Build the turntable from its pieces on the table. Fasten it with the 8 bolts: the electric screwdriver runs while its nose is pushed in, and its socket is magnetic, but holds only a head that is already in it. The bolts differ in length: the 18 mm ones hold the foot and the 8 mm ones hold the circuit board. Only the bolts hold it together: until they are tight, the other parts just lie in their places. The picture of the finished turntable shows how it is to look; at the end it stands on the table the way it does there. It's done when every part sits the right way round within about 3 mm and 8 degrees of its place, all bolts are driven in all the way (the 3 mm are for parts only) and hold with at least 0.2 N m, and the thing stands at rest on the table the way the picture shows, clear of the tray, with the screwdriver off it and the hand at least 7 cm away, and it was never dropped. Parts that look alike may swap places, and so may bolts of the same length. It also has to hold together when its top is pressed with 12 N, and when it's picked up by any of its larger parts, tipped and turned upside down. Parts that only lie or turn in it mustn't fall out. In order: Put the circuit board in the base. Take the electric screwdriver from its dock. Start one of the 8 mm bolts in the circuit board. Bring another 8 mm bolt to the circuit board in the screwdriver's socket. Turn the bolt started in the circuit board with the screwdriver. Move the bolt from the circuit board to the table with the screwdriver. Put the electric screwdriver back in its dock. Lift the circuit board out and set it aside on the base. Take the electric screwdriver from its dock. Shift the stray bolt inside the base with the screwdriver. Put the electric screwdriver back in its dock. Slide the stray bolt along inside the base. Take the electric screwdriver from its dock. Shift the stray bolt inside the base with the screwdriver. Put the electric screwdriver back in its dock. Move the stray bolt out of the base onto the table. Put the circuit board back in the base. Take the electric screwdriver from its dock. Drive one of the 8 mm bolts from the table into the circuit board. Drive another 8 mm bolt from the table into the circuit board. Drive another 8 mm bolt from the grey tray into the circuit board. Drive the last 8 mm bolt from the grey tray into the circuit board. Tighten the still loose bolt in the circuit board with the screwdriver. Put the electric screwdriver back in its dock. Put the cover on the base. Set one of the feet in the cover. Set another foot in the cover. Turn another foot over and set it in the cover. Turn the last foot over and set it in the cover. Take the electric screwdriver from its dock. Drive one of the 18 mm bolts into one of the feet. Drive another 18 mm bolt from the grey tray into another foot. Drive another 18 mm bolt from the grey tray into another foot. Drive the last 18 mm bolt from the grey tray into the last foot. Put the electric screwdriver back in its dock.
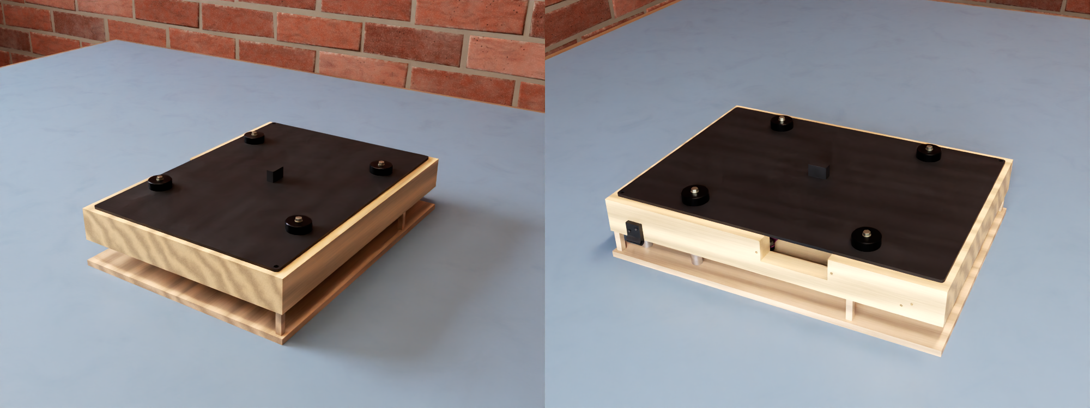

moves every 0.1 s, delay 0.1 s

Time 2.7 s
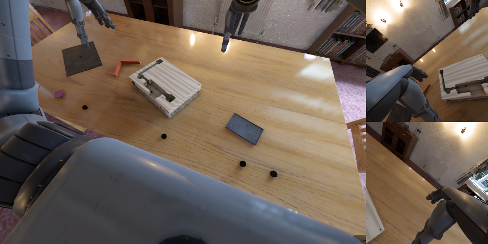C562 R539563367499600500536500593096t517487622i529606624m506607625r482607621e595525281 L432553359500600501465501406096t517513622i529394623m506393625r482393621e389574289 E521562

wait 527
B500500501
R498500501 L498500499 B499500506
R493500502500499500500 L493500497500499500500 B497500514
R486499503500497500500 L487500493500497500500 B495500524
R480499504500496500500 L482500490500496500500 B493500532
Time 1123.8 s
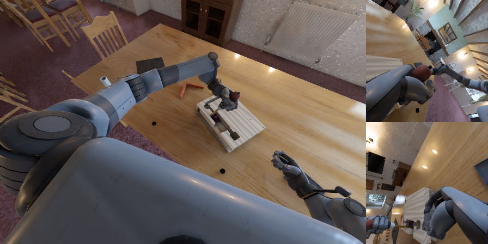C562 R594631281426498567554557562000t518539607i524550609m506543572r487541564e588575159 L548606319489503401404472510000t538441605i524463570m506464569r487467563e455582324 E521562

Li498492487m503489491r502489490
Li498492486m503489491r502489490
Li498492486m503489491r502489490
Li498492487m503489491r502489490
Li498492487m503489491r502489490
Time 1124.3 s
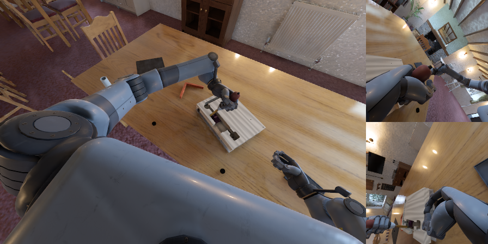C562 R594631281426498567554557562000t518539607i524550609m506543572r487541564e588575159 L548607319488503401405472510000t538441605i524463570m506464569r487467563e455582324 E521562

Li498492487m503489490r502489490
Li498492486m503489490r502489490
Li498492486m503489491r502489490
Li498492487m503489491r502489490
Li498492487m503489491r502489490
Li498492487m503489491r502489490
Li498492486m503489491r502489490
Li498492486m503489491r502489490
Li498492486m503489490r502489490
Li498492487m503489490r502489490
Li498492487m503489491r502489490
Li498492487m503489491r502489490
Li498492487m503489491r502489490
Li498492486m503489491r502489490
Li498492486m503489491r502489490
Li498492487m503489491r502489490
Li498492487m503489491r502489490
Li498492487m503489490r502489490
Li498492486m503489490r502489490
Li497492486m503489491r502489490
Li497492487m503489491r502489490
Li498492487m503489491r502489490
Li498492487m503489491r502489490
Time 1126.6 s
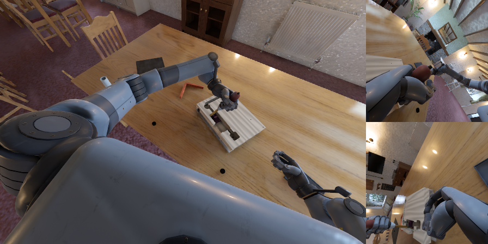C562 R594631281426498567554557562000t518539607i524550609m506543572r487541564e588575159 L548607319488503401405472510000t538441605i524463570m506464569r487467563e455582324 E521562

Li497492486m503489491r502489490
Li497492486m503489491r502489490
Li497492486m503489491r502489490
Li497492487m503489490r502489490
Li497492487m503489490r502489490
Li497492487m503489491r502489490
Li497492487m503489491r502489490
Li497492486m503489491r502489490
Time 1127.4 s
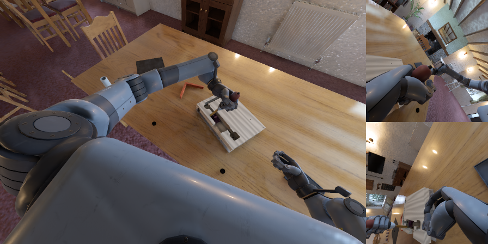C562 R594631281426498567554557562000t518539607i524550609m506543572r487541564e588575159 L548607320488503401405472510000t538441605i524463570m506464569r487467563e455582324 E521562

Li497492486m503489491r502489490
Li497492487m503489491r502489490
Li497492487m503489491r503489490
Li497492487m503489490r503489490
Li497492486m503489490r503489490
Li497492486m503489491r503489490
Li497492487m503489491r503489490
Li497492487m503489491r503489490
Li497492487m503489491r503489490
Li497492486m503489491r503489490
Li497492486m503489491r503489490
Li497492487m503489490r503489490
Li497492487m503489490r503489490
Li497492487m503489491r503489490
Li497492486m503489491r503489490
Li497492486m503489491r503489490
Li497492487m503489491r503489490
Li497492487m503489491r503489490
Li497492487m503489491r503489490
Li497492486m503489490r503489490
Li497492486m503489490r503489490
Li497492487m503489491r503489490
Li497492487m503489491r503489490
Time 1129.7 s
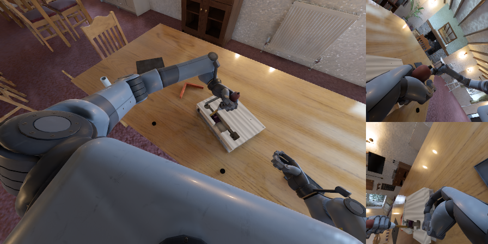C562 R594631281426498567554557562000t518539607i524550609m506543572r487541564e588575159 L548607319488503401405472510000t538441605i524463570m506464569r487467563e455582324 E521562

Li497492487m503489491r503489490
Li497492486m503489491r503489490
Li497492486m503489491r503489490
Li497492487m503489491r503489490
Li497492487m503489490r503489490
Li497492487m503489490r503489490
Li497492486m503489491r503489490
Li497492486m503489491r503489490
Li497492487m503489491r503489490
Li497492487m503489491r503489490
Li497492487m503489491r503489490
Li497492486m503489491r503489490
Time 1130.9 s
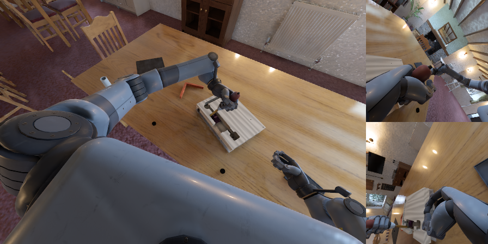C562 R594631281426498567554557562000t518539607i524550609m506543572r487541564e588575159 L548607320488503401405472510000t538441605i524463570m506464569r487467563e455582324 E521562

Li497492486m503489490r503489490
Li497492487m503489490r503489490
Li497492487m503489491r503489490
Li497492487m503489491r503489490
Li497492486m503489491r503489490
Li497492486m503489491r503489490
Li497492487m503489491r503489490
Li497492487m503489491r503489490
Li497492487m503489490r503489490
Li497492486m503489490r503489490
Li497492486m503489490r503489490
Li497492487m503489491r503489490
Li497492487m503489491r503489490
Li497492487m503489491r503489490
Li497492486m503489491r503489490
Li497492486m503489491r503489490
Li497492487m503489491r503489490
Li497492487m503489491r503489490
Li497492487m503489491r503489490
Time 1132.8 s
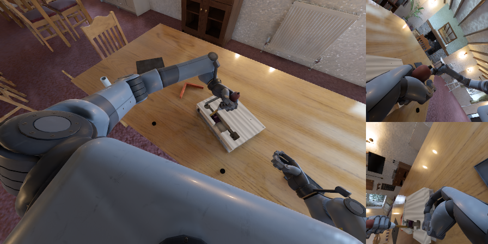C562 R594631281426498567554557562000t518539607i524550609m506543572r487541564e588575159 L548607320488503401405472510000t538441605i524463570m506464569r487467563e455582324 E521562

Li497492486m503489490r503489490
Li497492486m503489490r503489490
Li497492487m503489490r503489490
Li497492487m503489491r503489490
Li497492487m503489491r503489490
Li497492487m503489491r503489490
Li497492486m503489491r503489490
L500500500i497492486m503489491r503489490
L500501501i497492487m503489491r503489490
L500502500i497492487m503489491r503489490
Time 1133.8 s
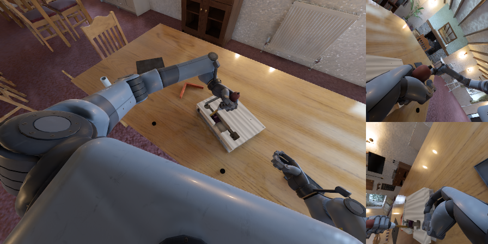C562 R594631281426498567554557562000t518539607i524550609m506543572r487541564e588575159 L548607320489503401405472510000t538441605i524463570m506464569r487467563e455582324 E521562

Li497492487m503489491r503489490
L499501500i497492486m503489490r503489490
L499501500i497492486m503489490r503489490
Li497492487m503489490r503489490
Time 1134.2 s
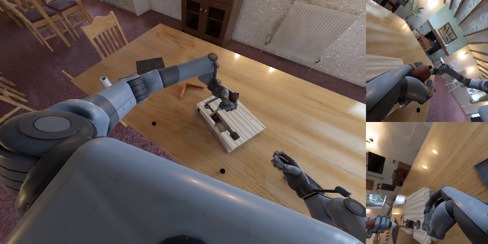C562 R594631281426498567554557562000t518539607i524550609m506543572r487541564e588575159 L548608320489503401404472510000t538441605i524463570m506464569r487467563e455582324 E521562

L500500500i497492487m503489491r503489490
L500500500i497492487m503489491r503489490
L500501500i497492487m503489491r503489490
Li497492486m503489491r503489490
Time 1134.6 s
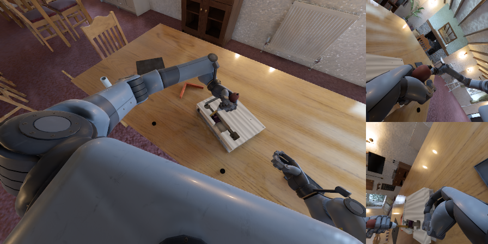C562 R594631281426498567554557562000t518539607i524550609m506543572r487541564e588575159 L548608320488503401404472510000t538441605i524463570m506464569r487467563e456582324 E521562

Li497492486m503489491r503489490
Li497492487m503489491r503489490
Li497492487m503489490r503489490
Li497492487m503489490r503489490
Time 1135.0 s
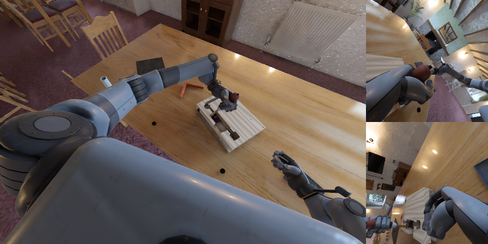C562 R594631281426498567554557562000t518539607i524550609m506543572r487541564e588575159 L548608320488504401405472510000t538441605i524463570m506464569r487467563e456582324 E521562

Li497492486m503489490r503489490
Li497492486m503489491r503489490
Li497492487m503489491r503489490
Li497492487m503489491r503489490
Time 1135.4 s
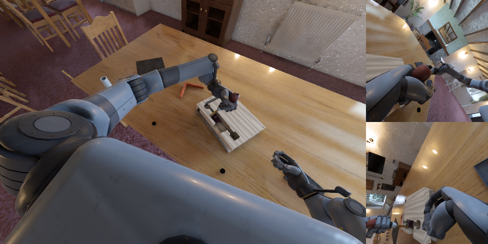C562 R594631281426498567554557562000t518539607i524550609m506543572r487541564e588575159 L548608320488504401405472510000t538441605i524463570m506464569r487467563e456582324 E521562

Li497492487m503489491r503489490
Li497492486m503489491r503489490
Li497492486m503489490r503489490
Li497492487m503489490r503489490
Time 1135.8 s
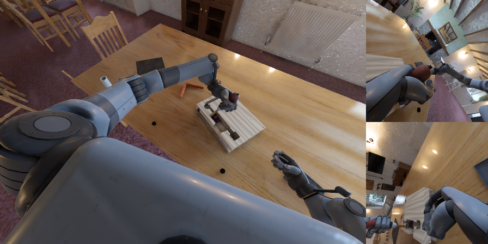C562 R594631281426498567554557562000t518539607i524550609m506543572r487541564e588575159 L548608320488504401405472510000t538441605i524463570m506464569r487467563e456582324 E521562

Li497492487m503489490r503489490
L500500501i497492487m503489491r503489490
Li497492487m503489491r503489490
Li497492487m503489491r503489490
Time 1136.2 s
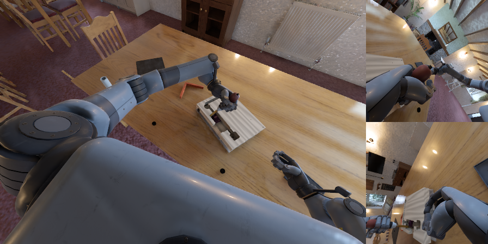C562 R594631281426498567554557562000t518539607i524550609m506543572r487541564e588575159 L548608320488504401405472510000t538441605i524463570m506464569r487467563e456582324 E521562

Li497492486m503489491r503489490
Li497492486m503489490r503489490
Li497492487m503489490r503489490
Li497492487m503489490r503489490
Li497492487m503489491r503489490
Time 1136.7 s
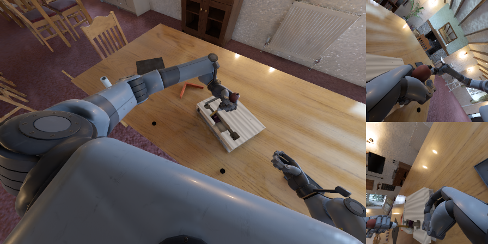C562 R594631281426498567554557562000t518539607i524550609m506543572r487541564e588575159 L548608320489504401405472510000t538441605i524463570m506464569r487467563e456582324 E521562

Li497492487m503489491r503489490
Li497492487m503489491r503489490
Li497492486m503489491r503489490
Li497492486m503489490r503489490
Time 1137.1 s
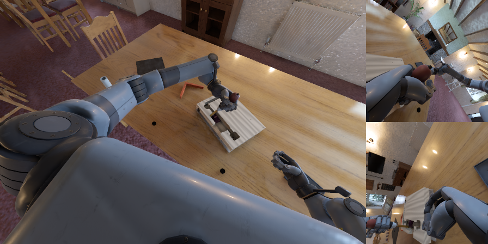C562 R594631281426498567554557562000t518539607i524550609m506543572r487541564e588575159 L548608320488504401405472510000t538441605i524463570m506464569r487467563e456582324 E521562

Li497492487m503489490r503489490
Li497492487m503489490r503489490
Li497492487m503489491r503489490
Li497492487m503489491r503489490
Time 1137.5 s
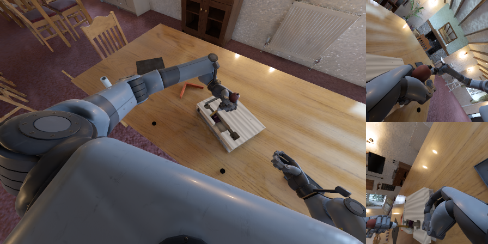C562 R594631281426498567554557562000t518539607i524550609m506543572r487541564e588575159 L548608320488504401405472510000t538441605i524463570m506464569r487467563e456582324 E521562

Li497492486m503489491r503489490
Li497492486m503489491r503489490
Li497492487m503489491r503489490
Li497492487m503489490r503489490
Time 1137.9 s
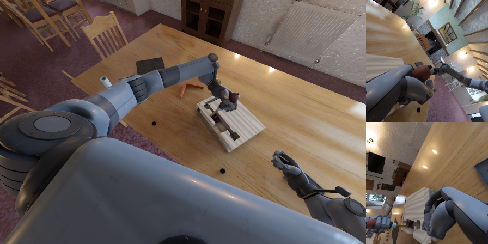C562 R594631281426498567554557562000t518539607i524550609m506543572r487541564e588575159 L548608320488504401405472510000t538441605i524463570m506464569r487467563e456582324 E521562

Li497492487m503489490r503489490
Li497492486m503489490r503489490
Li497492486m503489491r503489490
Li497492487m503489491r503489490
Li497492487m503489491r503489490
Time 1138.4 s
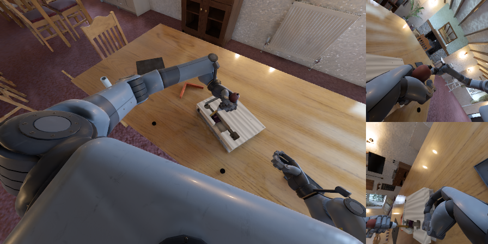C562 R594631281426498567554557562000t518539607i524550609m506543572r487541564e588575159 L548608320489504401405472510000t538441605i524463570m506464569r487467563e456582324 E521562

Li497492487m503489491r503489490
Li497492486m503489490r503489490
Li497492486m503489490r503489490
Li497492487m503489490r503489490
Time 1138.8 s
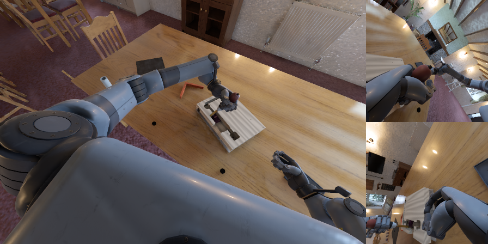C562 R594631281426498567554557562000t518539607i524550609m506543572r487541564e588575159 L548608320488504401405472510000t538441605i524463570m506464569r487467563e456582324 E521562

Li497492487m503489491r503489490
Li497492487m503489491r503489490
Li497492487m503489491r503489490
Li497492486m503489491r503489490
Li497492486m503489491r503489490
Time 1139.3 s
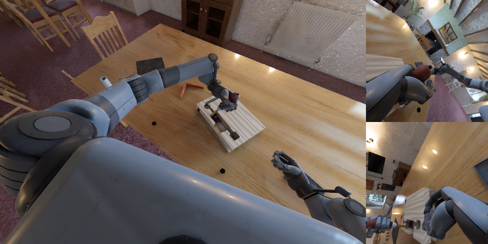C562 R594631281426498567554557562000t518539607i524550609m506543572r487541564e588575159 L548608320488504401405472510000t538441605i524463570m506464569r487467563e456582324 E521562

Li497492487m503489490r503489490
Li497492487m503489490r503489490
Li497492487m503489490r503489490
Li497492486m503489491r503489490
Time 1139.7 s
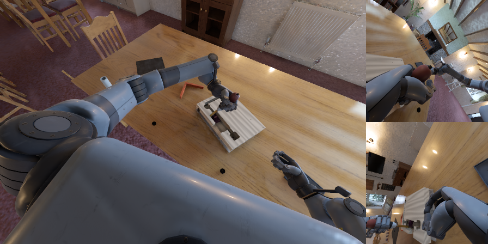C562 R594631281426498567554557562000t518539607i524550609m506543572r487541564e588575159 L548608320488504401405472510000t538441605i524463570m506464569r487467563e456582324 E521562

Li497492486m503489491r503489490
Li497492487m503489491r503489490
Li497492487m503489491r503489490
Li497492487m503489490r503489490
Li497492486m503489490r503489490
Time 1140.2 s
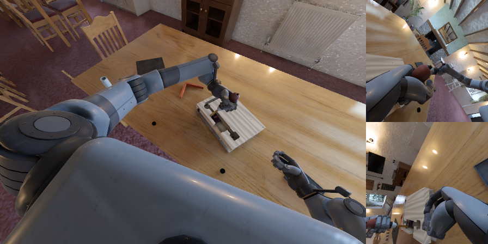C562 R594631281426498567554557562000t518539607i524550609m506543572r487541564e588575159 L548608320488504401405472510000t538441605i524463570m506464569r487467563e456582324 E521562

Li497492486m503489490r503489490
Li497492487m503489491r503489490
Li497492487m503489491r503489490
Li497492487m503489491r503489490
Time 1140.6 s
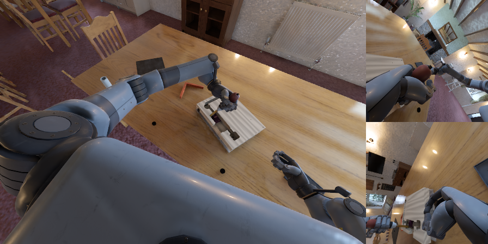C562 R594631281426498567554557562000t518539607i524550609m506543572r487541564e588575159 L548608320488504401405472510000t538441605i524463570m506464569r487467563e456582324 E521562

Li497492486m503489491r503489490
Li497492486m503489490r503489490
Li497492487m503489490r503489490
Li497492487m503489490r503489490
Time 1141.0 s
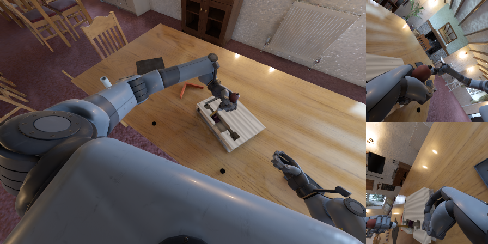C562 R594631281426498567554557562000t518539607i524550609m506543572r487541564e588575159 L548608320488504401405472510000t538441605i524463570m506464569r487467563e456582324 E521562

Li497492487m503489491r503489490
Li497492487m503489491r503489490
Li497492487m503489491r503489490
Li497492486m503489491r503489490
